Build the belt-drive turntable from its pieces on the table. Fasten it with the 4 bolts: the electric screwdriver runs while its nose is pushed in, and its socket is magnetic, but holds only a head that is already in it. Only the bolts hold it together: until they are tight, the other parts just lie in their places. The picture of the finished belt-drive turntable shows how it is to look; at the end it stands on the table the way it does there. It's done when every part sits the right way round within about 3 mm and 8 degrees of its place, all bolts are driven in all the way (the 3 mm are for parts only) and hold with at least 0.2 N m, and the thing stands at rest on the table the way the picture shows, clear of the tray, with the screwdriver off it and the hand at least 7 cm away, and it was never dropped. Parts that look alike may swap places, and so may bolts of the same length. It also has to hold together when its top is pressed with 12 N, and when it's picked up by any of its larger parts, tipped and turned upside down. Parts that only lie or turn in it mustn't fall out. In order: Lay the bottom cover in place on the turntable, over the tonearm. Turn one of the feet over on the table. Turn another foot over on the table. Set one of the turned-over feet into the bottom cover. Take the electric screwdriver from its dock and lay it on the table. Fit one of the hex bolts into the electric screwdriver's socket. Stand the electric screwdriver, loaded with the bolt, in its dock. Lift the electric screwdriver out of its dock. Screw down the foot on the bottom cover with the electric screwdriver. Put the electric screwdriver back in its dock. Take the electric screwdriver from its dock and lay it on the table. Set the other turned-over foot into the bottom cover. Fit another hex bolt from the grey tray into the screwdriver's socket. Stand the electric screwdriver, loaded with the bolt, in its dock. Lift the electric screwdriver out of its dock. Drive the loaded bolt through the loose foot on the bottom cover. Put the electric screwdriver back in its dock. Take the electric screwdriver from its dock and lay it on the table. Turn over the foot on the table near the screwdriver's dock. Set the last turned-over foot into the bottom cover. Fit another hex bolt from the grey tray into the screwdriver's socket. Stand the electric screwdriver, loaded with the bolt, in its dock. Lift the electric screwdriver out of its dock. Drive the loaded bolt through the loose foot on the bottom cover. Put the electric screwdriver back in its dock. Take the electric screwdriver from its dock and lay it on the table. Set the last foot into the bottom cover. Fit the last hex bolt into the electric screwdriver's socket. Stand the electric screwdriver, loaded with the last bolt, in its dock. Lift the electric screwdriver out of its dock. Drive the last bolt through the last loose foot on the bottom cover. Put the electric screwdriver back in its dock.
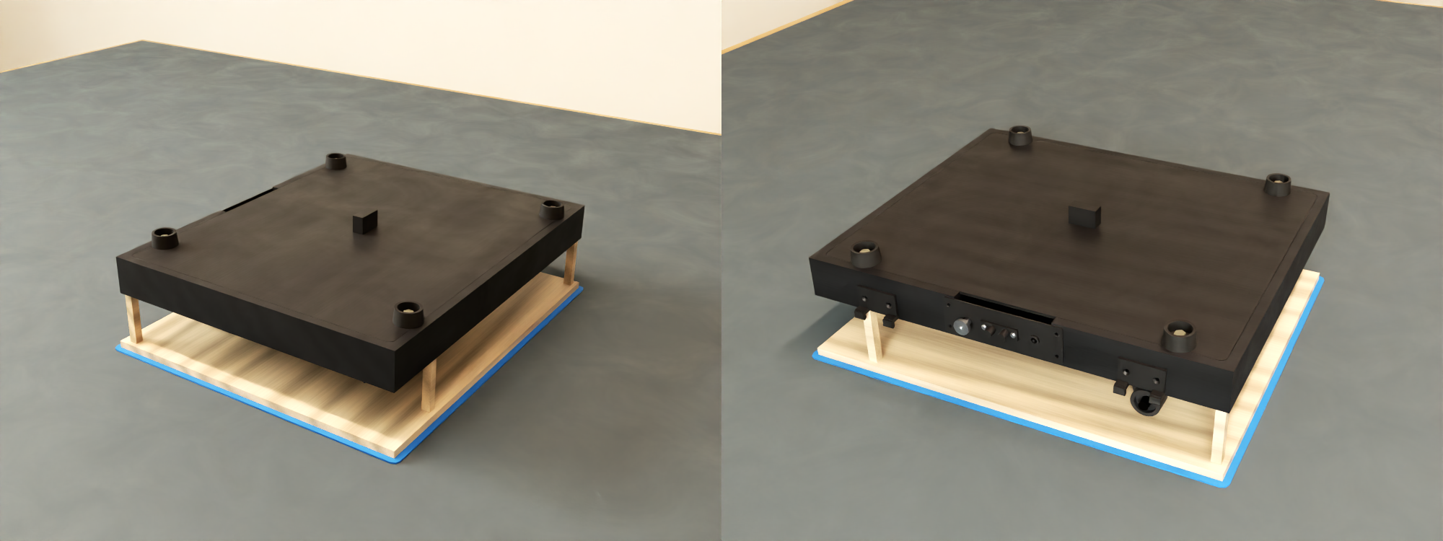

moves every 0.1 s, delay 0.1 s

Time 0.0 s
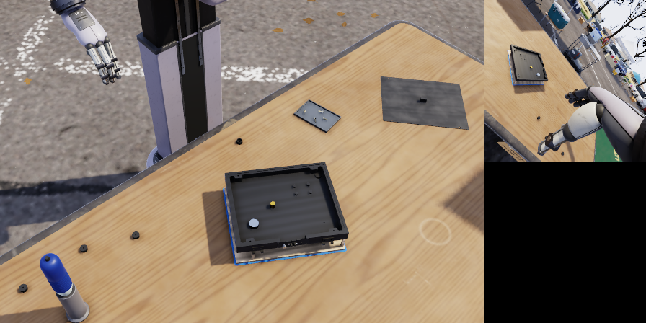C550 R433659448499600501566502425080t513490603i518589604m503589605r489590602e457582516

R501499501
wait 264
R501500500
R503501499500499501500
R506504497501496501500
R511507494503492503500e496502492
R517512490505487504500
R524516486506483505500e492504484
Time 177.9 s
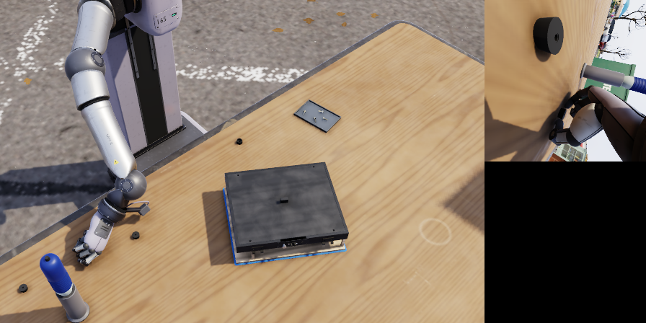C550 R411754397425566505497504400013t515522590i514558592m505537562r492534555e413686478

Ri501495500
Rt500502500i501495500
Rt500503500i501495500
Rt500503500i501495500
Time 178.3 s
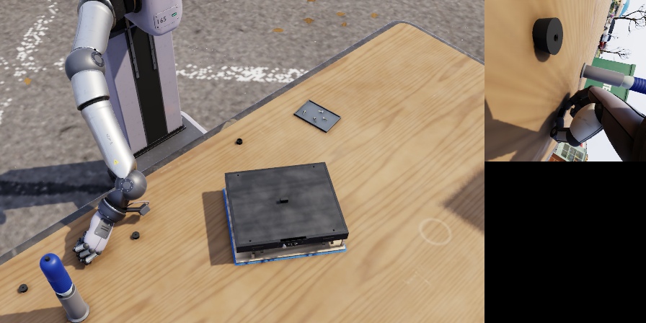C550 R411754397425566505497504400008t515524590i515553592m505537562r492534555e413686478

Rt500503500i500495500
Rt500500499i500498498
Rt500500499i500498498m500500498r500500498
Rt500502498i501496498m500500497
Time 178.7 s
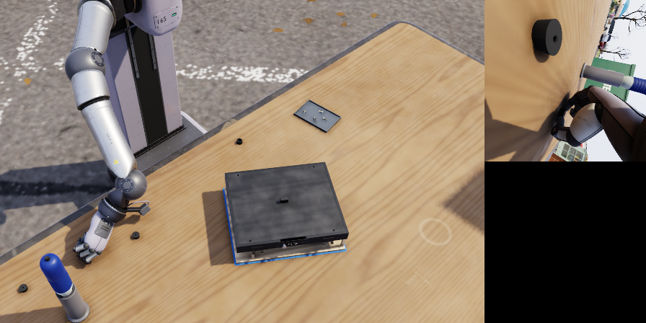C550 R411754397425566505497504400007t514525591i515552592m505537562r492534555e413686478

Rt500503499i500497499r500500497
Rm500500497
hold
Rr500501499
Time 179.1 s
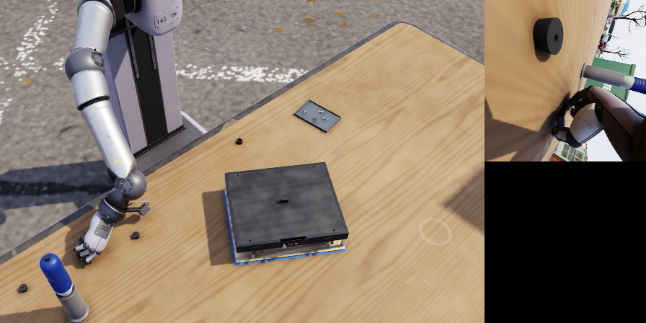C550 R411754397425566505497504400006t514525590i515551591m505537558r492534552e413686478

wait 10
R500499502
R500496502500500498500
R500494501500500496500
R500493501499500491500
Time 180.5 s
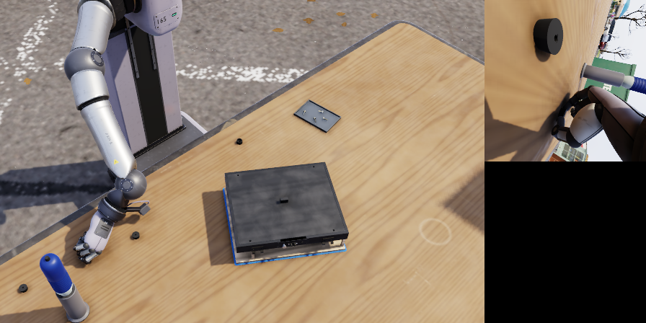C550 R411754398426567505498504400006t514525590i515551591m505537557r492535551e412685478

R500494501500500486500e477491501
R499495501500501481500
R499496501500501477500
R499497501500500474500t501502499
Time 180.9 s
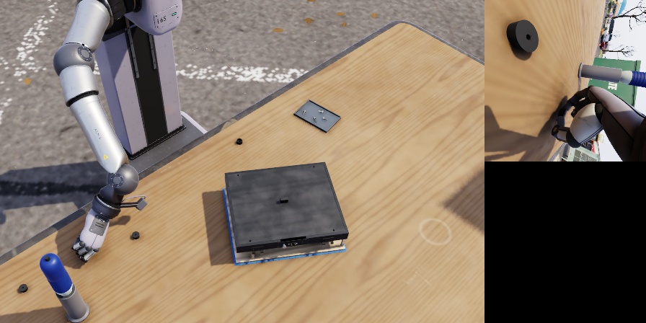C550 R411753398438578505498505400006t514525590i515551591m505537557r492535551e405683478

R499496501500500473500
R499497502500500473500
R499497502500500473500
R499497502500500473500
